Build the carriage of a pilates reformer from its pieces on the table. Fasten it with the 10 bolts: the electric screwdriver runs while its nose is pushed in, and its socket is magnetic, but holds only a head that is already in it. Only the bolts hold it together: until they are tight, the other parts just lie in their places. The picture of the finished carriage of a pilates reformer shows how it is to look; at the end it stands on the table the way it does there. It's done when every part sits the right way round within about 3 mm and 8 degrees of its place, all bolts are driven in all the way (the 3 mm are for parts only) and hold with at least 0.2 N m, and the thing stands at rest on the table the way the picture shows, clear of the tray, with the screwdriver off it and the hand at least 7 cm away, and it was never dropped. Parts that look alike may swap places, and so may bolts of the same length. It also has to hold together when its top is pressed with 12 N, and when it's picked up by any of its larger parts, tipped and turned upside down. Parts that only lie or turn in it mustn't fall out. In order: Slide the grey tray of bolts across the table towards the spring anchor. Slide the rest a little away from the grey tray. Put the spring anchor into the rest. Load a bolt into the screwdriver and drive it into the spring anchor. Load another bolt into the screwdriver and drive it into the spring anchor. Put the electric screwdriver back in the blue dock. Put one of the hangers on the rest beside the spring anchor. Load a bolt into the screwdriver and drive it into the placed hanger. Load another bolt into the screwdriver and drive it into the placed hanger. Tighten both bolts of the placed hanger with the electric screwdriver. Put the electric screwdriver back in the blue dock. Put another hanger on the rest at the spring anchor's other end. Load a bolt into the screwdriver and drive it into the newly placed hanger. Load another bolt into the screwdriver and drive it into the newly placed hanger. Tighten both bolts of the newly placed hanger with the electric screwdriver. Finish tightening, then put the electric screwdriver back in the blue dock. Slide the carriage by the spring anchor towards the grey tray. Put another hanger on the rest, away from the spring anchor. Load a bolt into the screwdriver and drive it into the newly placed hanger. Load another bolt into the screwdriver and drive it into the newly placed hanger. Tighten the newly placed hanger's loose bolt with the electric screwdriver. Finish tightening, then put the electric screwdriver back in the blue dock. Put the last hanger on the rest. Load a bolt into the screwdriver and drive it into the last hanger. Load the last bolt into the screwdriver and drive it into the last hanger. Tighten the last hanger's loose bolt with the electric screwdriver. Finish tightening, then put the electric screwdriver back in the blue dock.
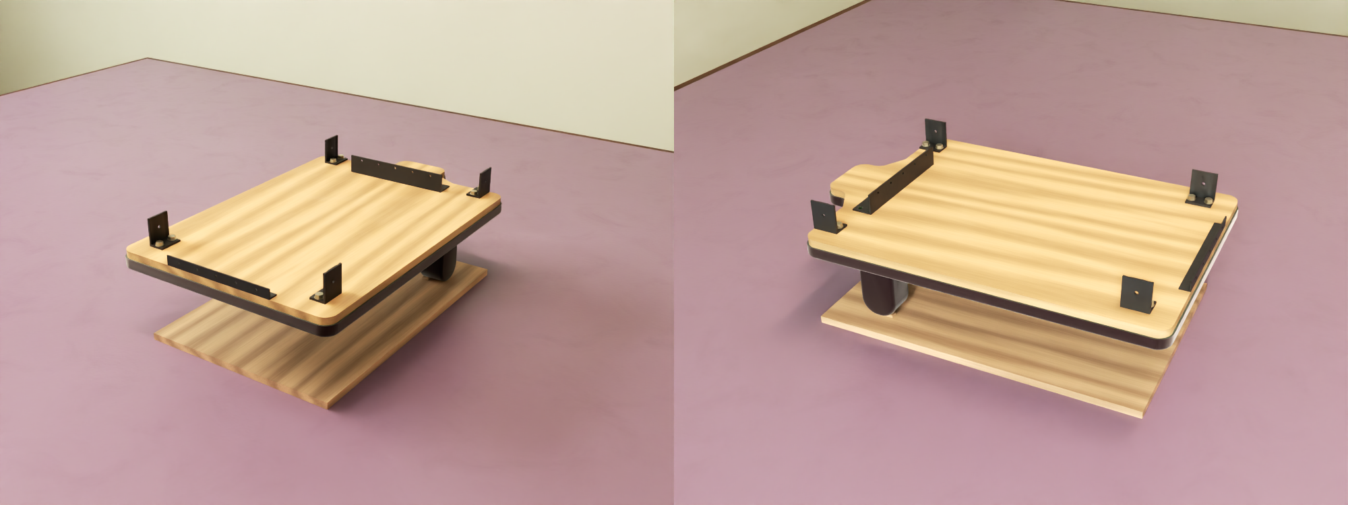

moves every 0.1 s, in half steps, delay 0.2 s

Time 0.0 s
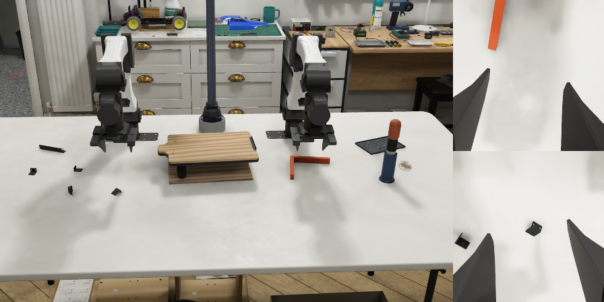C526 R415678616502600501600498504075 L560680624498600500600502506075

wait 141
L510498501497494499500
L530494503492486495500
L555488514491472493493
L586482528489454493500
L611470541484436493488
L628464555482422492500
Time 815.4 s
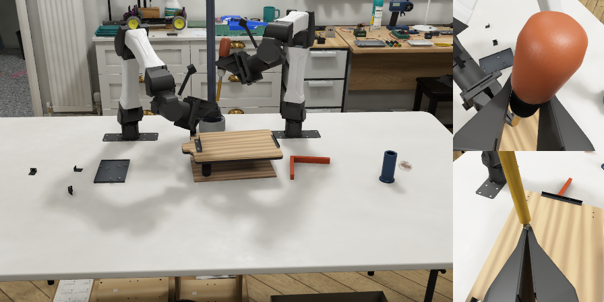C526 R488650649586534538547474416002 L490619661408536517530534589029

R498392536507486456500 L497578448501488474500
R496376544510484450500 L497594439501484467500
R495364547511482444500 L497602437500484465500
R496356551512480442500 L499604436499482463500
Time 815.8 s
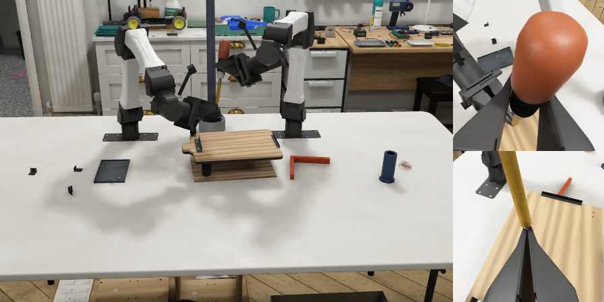C526 R488649649586534538547474416002 L489621660409537517530533590029

R494354552 L499604436498482462500
L499600440
hold
hold
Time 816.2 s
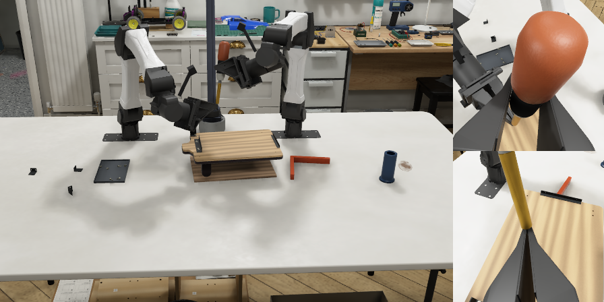C526 R489650649587533537546475415002 L489622659409538517530532590029

L500598442497484464500
R491356556 L500594444
R494382545506480452500 L500564461495488475500
R496416533503486466500 L498528480493494488500
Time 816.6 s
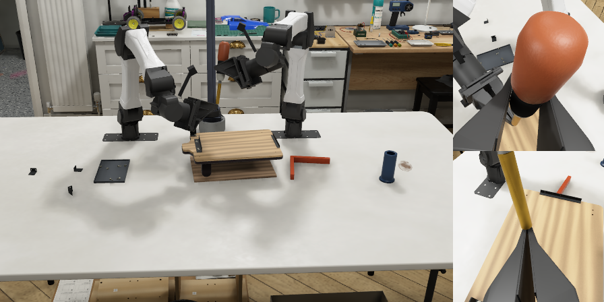C526 R489650649587533537546475415002 L489622659409538517530532590029

R494448522499490479500 L499496498493498500500
R495476512498496492500 L501468513493504509500
R495482508499496494500 L502466515493504511500
L502470511
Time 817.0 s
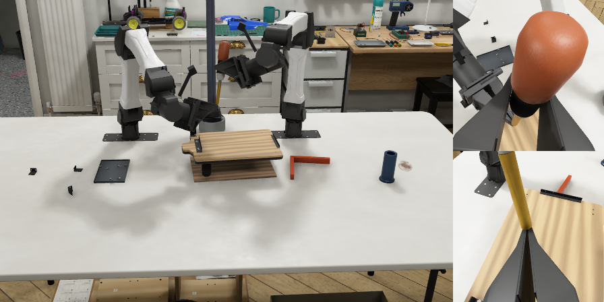C526 R488651649586535538547475415002 L489620660409536518530532590029

hold
R498478508
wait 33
R500478507499498494514
R500478507499498494512
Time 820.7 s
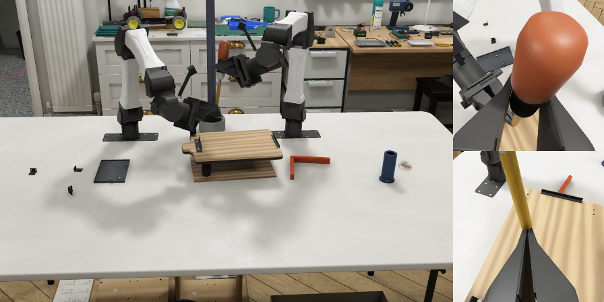C526 R488651649586535538547475415002 L489620660408536518530532590029

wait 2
R498482504
R494492494501500497500
R487500487500502500500 L502474508493502509500
R478502478500502504500 L501472509494504510500
R465506472501506509500 L501472509497504511500
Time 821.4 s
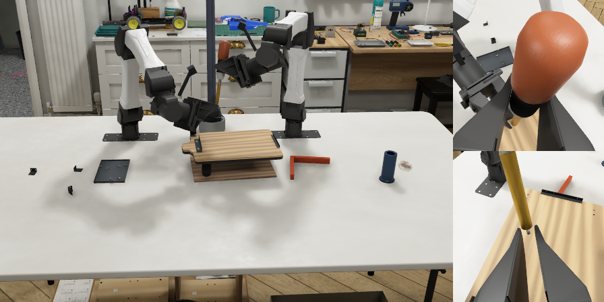C526 R488651649586535537547475415014 L489620660408536518530532590029

R451514461506510518500
R436530463513516530504 L497472507497506511500
R422550474524522544500 L482480506495510512500
R411568483534530557500 L465492504497516511500
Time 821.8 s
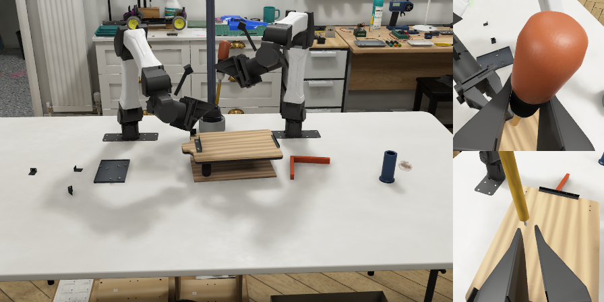C526 R483650645586537534544477413014 L489620660408536518530532590029

R402586491540534567500 L438512504504526507500
R395598499546536573500 L413534505509534504500
R395596507547534572500 L394548509513538502500
R403582509540532564500 L392556518514538501500
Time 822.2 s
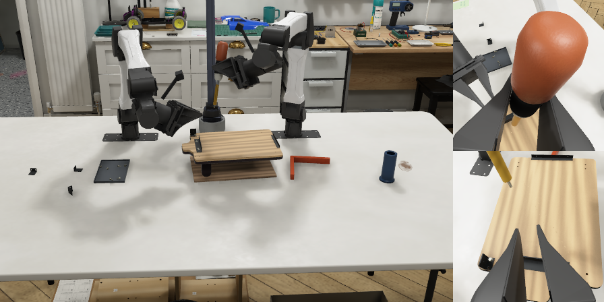C526 R473657640583548529536493407018 L486622661410536523534530589029

R419562513533526552503 L406554518513534502500
R439544515524518541500 L427544513509526504500
R460526515517512529500 L451524504506516506500
L471504498502510511500
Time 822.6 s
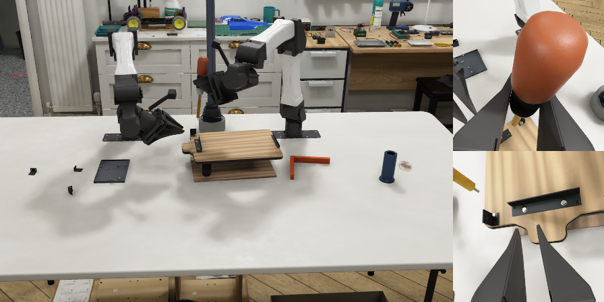C526 R459670639570566528518522404018 L469637664419538544553514584029

R482504513507506512497
R487500513505504509500
hold
hold
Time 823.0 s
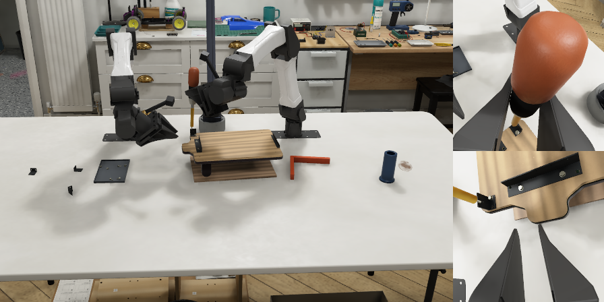C526 R457673640566569529513527405017 L466643664422539549556509582029

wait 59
R492494510499502503500 L491474496497504514500
R494488513491498496500 L493478497499502510500
R495478519478492487500 L495482496501500509500
R492472537465484481500 L494484494501500506500
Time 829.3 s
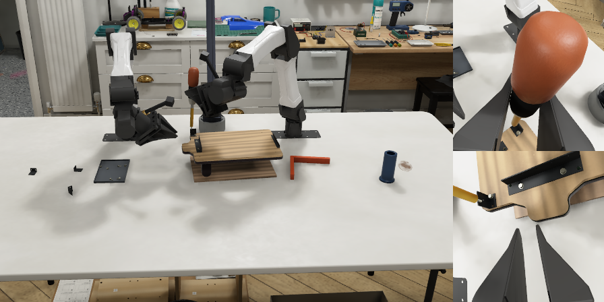C526 R456673640566570529513528405017 L466643664422539549556509582029

R490466554450476474500 L493484492
R487464573436468471500
R487468587425462468500 L490486492501498506500
R483476594418458467500 L489492490503498505500
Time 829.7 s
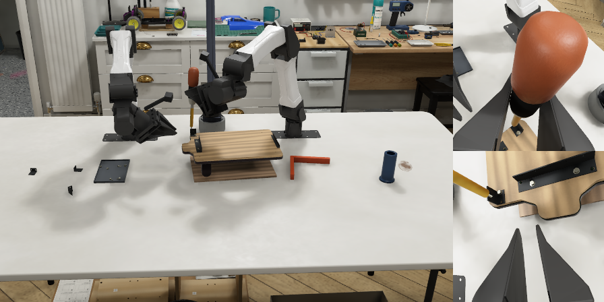C526 R455671644567569527519520404017 L466643664422539549556509582029

R484488595416456468500 L488500488505498504500
R484500586418458472500 L488508488505500501500
R487508575425462475500 L487514487507500500500
R489510556437468479500 L487518487
